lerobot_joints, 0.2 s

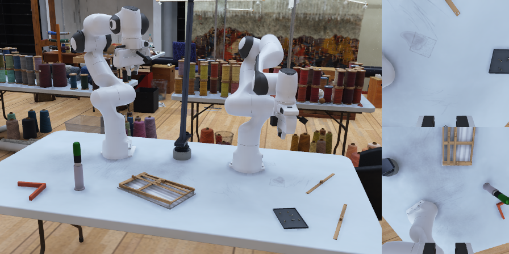R joints 56 -46 -10 132 -7 94 -196, 289 -167 508, 0 0 -100, 91 -42 0, 20. L joints -8 -54 -28 169 -24 63 -85, 289 513 269, 1 -1 -100, 94 33 0, 22. Camera 1976 465 808, -93 -20 -30, -21 98 2
{"right_j1.pos": 56.0, "right_j2.pos": -46.0, "right_j3.pos": -9.8, "right_j4.pos": 132.4, "right_j5.pos": -6.9, "right_j6.pos": 93.6, "right_j7.pos": -196.4, "right_grip.pos": 24, "left_j1.pos": -8.2, "left_j2.pos": -53.6, "left_j3.pos": -28.3, "left_j4.pos": 168.9, "left_j5.pos": -24.4, "left_j6.pos": 63.5, "left_j7.pos": -84.9, "left_grip.pos": 27}

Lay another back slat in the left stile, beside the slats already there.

{"right_j1.pos": 56.0, "right_j2.pos": -46.0, "right_j3.pos": -9.7, "right_j4.pos": 132.4, "right_j5.pos": -6.9, "right_j6.pos": 93.7, "right_j7.pos": -196.3, "right_grip.pos": 24, "left_j1.pos": -14.6, "left_j2.pos": -50.4, "left_j3.pos": -32.3, "left_j4.pos": 167.1, "left_j5.pos": -27.9, "left_j6.pos": 61.8, "left_j7.pos": -83.8, "left_grip.pos": 27}
